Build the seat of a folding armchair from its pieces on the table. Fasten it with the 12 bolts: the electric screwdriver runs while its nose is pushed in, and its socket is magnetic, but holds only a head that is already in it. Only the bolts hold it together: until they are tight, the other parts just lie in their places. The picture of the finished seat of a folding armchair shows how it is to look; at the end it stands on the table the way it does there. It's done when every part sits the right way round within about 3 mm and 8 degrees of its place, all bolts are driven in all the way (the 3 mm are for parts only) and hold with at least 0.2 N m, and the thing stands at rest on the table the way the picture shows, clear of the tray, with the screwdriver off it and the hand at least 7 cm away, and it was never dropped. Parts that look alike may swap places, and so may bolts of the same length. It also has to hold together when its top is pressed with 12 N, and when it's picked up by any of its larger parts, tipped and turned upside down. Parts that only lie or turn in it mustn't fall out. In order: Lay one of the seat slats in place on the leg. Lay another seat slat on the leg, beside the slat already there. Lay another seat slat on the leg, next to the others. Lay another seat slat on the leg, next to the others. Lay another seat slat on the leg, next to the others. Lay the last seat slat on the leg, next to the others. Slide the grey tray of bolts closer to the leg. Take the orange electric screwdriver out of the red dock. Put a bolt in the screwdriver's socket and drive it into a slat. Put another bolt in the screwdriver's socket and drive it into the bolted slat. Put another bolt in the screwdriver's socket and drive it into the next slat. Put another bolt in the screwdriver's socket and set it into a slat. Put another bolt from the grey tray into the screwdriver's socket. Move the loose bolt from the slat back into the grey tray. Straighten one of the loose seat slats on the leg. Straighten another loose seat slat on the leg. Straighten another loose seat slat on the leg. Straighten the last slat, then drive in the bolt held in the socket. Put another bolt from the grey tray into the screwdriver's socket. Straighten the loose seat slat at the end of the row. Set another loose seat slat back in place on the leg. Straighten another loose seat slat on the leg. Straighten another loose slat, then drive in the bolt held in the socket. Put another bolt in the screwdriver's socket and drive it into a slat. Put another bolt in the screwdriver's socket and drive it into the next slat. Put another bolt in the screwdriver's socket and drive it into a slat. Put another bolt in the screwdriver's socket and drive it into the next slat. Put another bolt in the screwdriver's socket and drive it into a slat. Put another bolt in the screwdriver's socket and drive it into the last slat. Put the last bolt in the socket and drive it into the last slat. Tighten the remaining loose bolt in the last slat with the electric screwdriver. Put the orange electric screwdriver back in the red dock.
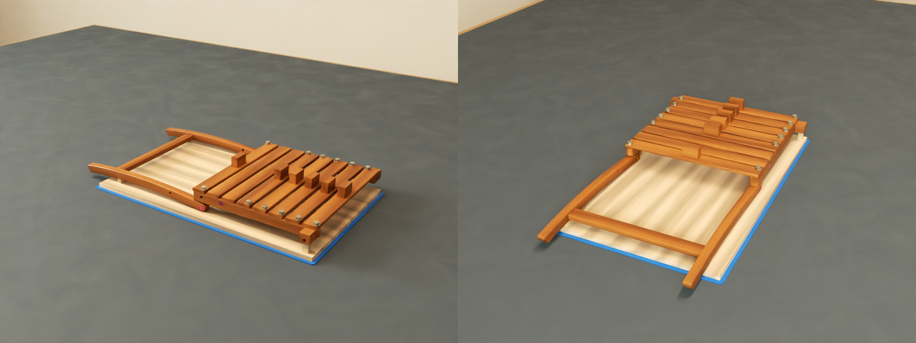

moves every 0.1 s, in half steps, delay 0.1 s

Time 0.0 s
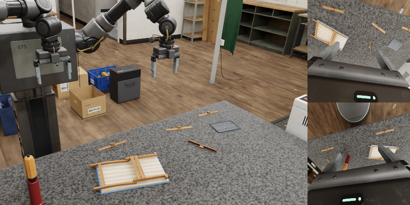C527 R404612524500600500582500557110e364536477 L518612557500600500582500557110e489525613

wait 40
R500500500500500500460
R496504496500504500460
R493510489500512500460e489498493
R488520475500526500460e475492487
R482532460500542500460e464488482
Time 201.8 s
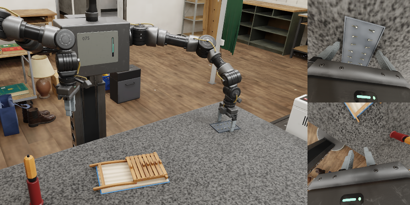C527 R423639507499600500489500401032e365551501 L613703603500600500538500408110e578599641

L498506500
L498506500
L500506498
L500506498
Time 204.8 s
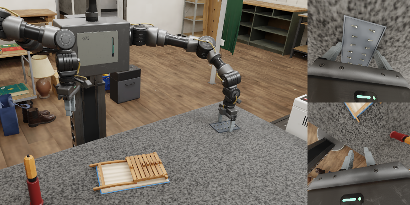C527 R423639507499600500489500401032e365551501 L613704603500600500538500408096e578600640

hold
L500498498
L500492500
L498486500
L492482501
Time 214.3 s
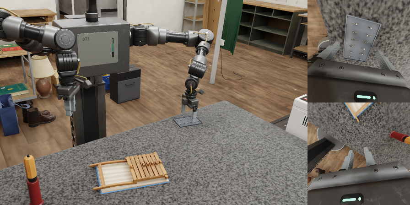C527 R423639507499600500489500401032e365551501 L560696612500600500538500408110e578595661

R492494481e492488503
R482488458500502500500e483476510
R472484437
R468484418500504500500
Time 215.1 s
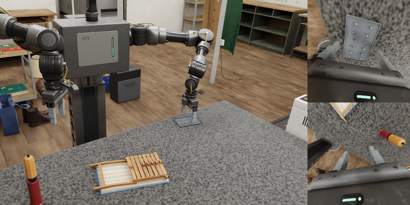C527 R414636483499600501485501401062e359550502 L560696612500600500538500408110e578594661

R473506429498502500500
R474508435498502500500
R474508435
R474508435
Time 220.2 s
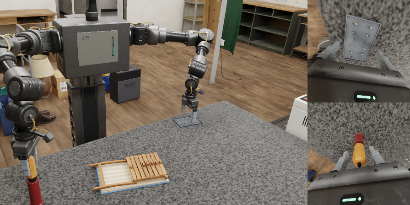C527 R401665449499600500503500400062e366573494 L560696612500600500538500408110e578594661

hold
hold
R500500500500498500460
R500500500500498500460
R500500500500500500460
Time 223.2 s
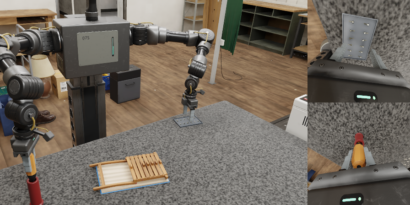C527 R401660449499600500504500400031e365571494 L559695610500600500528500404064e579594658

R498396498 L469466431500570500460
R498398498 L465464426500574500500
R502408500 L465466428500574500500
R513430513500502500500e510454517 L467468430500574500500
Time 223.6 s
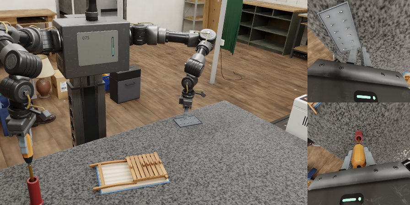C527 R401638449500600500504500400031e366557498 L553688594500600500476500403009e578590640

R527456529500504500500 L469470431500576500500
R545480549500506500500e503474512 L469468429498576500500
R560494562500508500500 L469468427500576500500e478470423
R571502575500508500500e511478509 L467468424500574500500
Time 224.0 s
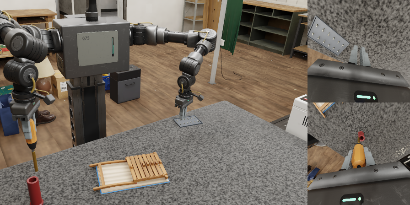C527 R407631455499600500501500400031e367552501 L546682580500600500430500428009e575586624

R574502580500508500500 L467468424500574500500
R574502582502508498500e524484504 L467470426500574500500
R572502580502508498500 L467470428500574500500
R571502577500510500500 L468468435500568500500
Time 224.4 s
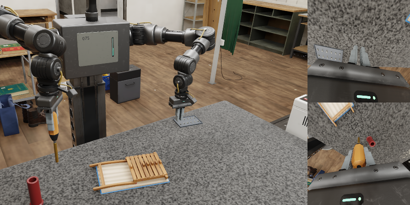C527 R422632471499600500495500400031e371549502 L540675565500600501404500472009e568580609

R571502575500510500500 L471470445500560500500
R575500578500508500500e549488509 L478478458498544502500
R574500580502508500500e557478516 L487486473498528502500
R574498580500508500500 L495492487500514500500
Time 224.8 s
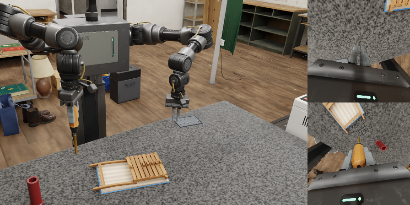C527 R436633486499600499489499401031e381547503 L535670554500600500400500509009e564576602

R574498580500510500500
R573498578500510498500
R571498577502508498500 L498500500
R569498575500508500500e568494523
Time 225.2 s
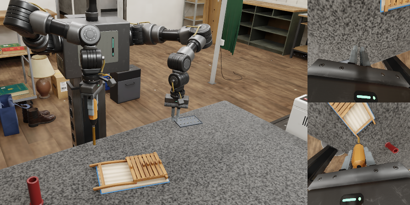C527 R449633500499600499483499401031e390546505 L535670554500600501401500513009e563576601

R565498571500508500500
R553496558
R534496540500504500500
R514496518
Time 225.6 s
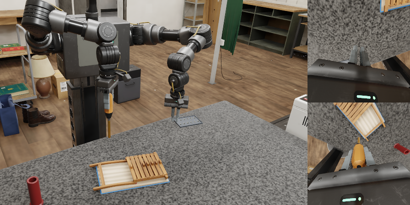C527 R463632515500600499478499402031e404545510 L535670554500600500401500513009e563576601

R503498506
hold
hold
hold
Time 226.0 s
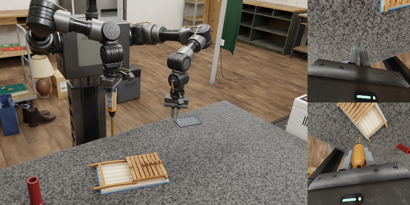C527 R464633516500600499477499403031e405545511 L534670553500600501401500513009e563576601

hold
R500498500 L500500502 B500500503
R508498503500498500500 L505500509500498500500 B500500512
R523498510500494500500 L516500524500494500500 B500500526
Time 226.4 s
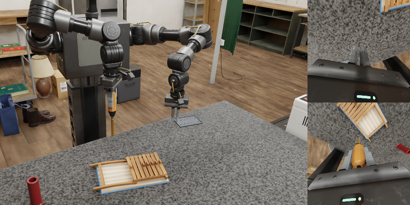C527 R464632516500600499477499403031e405545510 L535670554500600501401500513009e563576601

R540496520500490500500 L528500541498490502500 B500500541
R554496527500488500500 L537500556498488502500 B500500554
R553496531500488500500 L534500560500488500500 B500500563
R541498528498490500500 L523500553500490500500e515494546 B500500568
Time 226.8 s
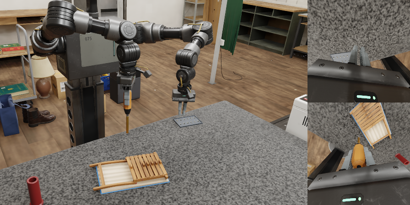C527 R488632528500600500498500400031e434546515 L549670579500600500400499492009e571577637

R526498521498492500500 L510498537500492500500 B500500571
R513498513500494500500 L504496522500494500500 B500500571
L501498510 B500500568
R498498500 L498500500 B500500562
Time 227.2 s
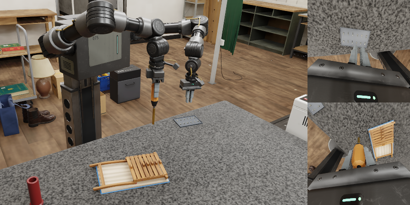C527 R513632550500600499525499403031e463546526 L559670616499600500406499466009e567576675

R489498489500504498500 L496500483500504500500 B500500553
R480496476500506498500 L495498467500506498500 B500500542
R474496463500510500500 L495498453500510498500 B500500528
R466498454502512500500 L496498439502512500500 B500500514
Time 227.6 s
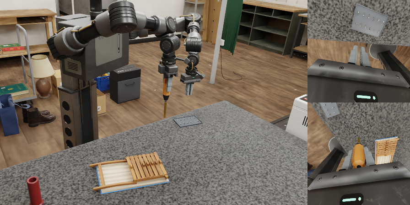C527 R523632563500600499536499407031e473546529 L561670634500600499411499455009e562576689

R465500452502512500500 L496498435502512500500
R468500457500510500500e470494463 L496498441500510500500
R477498472500508500500 L494500459500508500500
R487496489 L498500482
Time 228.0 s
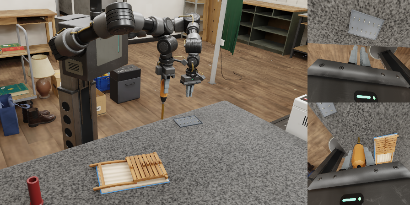C527 R518633555500600500530500405031e470545521 L560670624500600500408500460009e561576679

hold
L500500500
hold
hold
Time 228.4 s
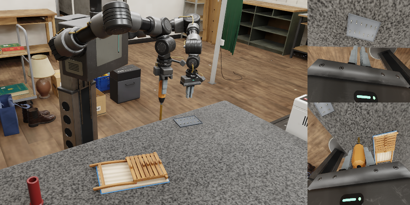C527 R517632555500600500529500404031e469545520 L560670623499600500408499461009e561576678

hold
hold
hold
hold
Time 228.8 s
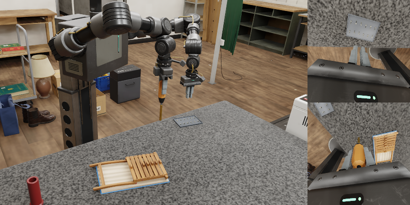C527 R517632555500600500529500404031e469545520 L560670622499600500408500461009e561576678

hold
hold
hold
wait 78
R496500500 L498504498500500500503
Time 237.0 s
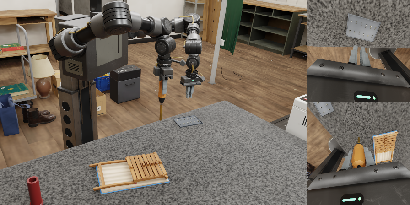C527 R517633555500600500529500404031e469545520 L560670622499600500408500461009e561576678

R490504499 L498514496500500500503
R484508498 L499530490500500500503
R482510498 L498550480500498500496
R486510499 L497568472
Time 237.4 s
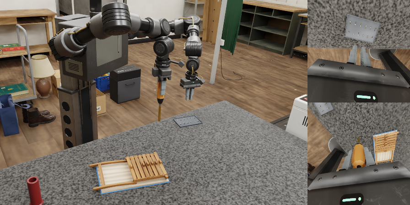C527 R515634554500600500529500404031e468546519 L560674621499600500408499461012e561578676

L495582467
L497584468498498498500
L497580472
L498564478
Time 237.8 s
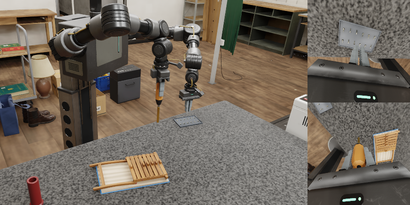C527 R514635554500600500529500404031e468546518 L559692614499600500408499460007e560592666

L498544484
L499524490
L500510496
hold
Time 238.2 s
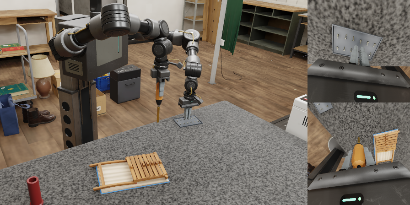C527 R514635554500600500529500404031e468546518 L559698611500600500408500460007e559597663

hold
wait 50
L498500500
L498506498
L501514494
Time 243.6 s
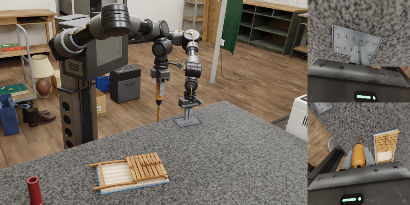C527 R514635554500600500529500404031e468546518 L559698611500600500408500460007e559597663

L501520492
L501520494
L500514496
hold
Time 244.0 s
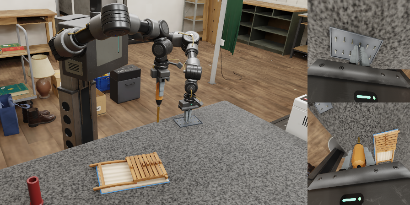C527 R514635554500600500529500404031e468546518 L559702610500600500408500460007e559599662

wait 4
L498500500
L498502502
L498504502
L498504502
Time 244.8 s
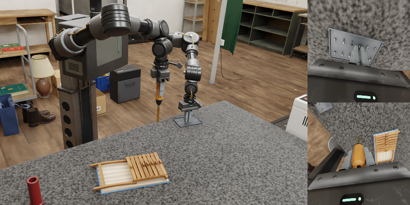C527 R514635554500600500529500404031e468546518 L559703610500600500408500460007e559600661

L498504500
L498504500
L500506502
L500506502
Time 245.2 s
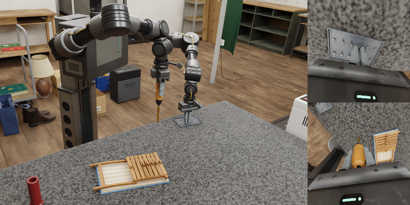C527 R514635554500600500529500404031e468546518 L559703610500600500408500460007e559600661

L500500500
hold
hold
hold
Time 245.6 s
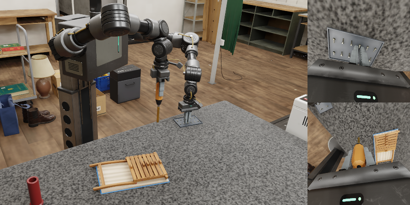C527 R514635554500600500529500404031e468547518 L559703610500600500408500460007e559600661

hold
hold
hold
L498500502500500500497
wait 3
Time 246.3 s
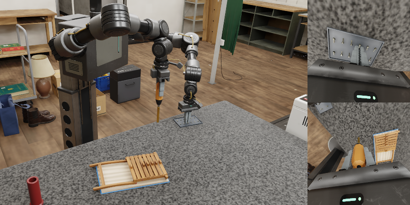C527 R514635554500600500529500404031e468546518 L559703610500600500408500460002e559601661

hold
hold
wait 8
L500494500
L498482500
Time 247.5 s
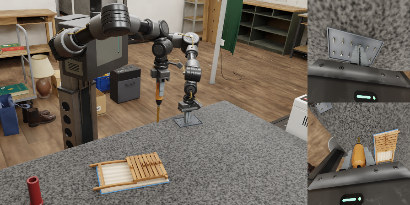C527 R514635554500600500529500404031e468546518 L559703610500600500408500460002e559600661

L494468495498500500500
L489456487496504498500
L481454472488512495500
L466458454479522492500
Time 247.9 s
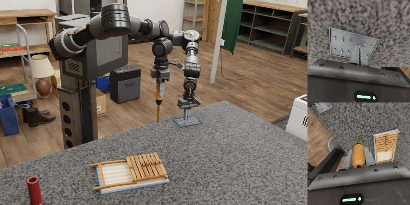C527 R514635554500600500529500404031e468546518 L557697608501600498408500462002e559597662

L452464439469532491500
L441468426461538492500
L436468417454540493500
L434470415452540495500
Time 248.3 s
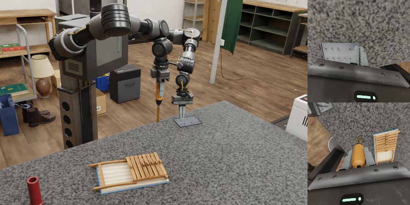C527 R514635554500600500529500404031e468546518 L546689593504596471401500487002e560596666

L430470413446540499500e503538534
L428472412441538502500
L430474417437534506500
L430478421435528511500
